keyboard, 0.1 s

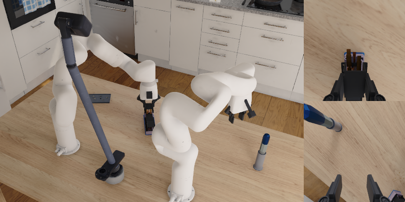R 400 975 1186, 0 100 0, -92 0 -39, 48. L -20 1138 1497, 0 100 0, 100 0 9, 37. Camera 1240, 0 60 80, 100 0 0

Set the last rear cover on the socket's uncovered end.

R> d18 r6 s12 e7 L> x36
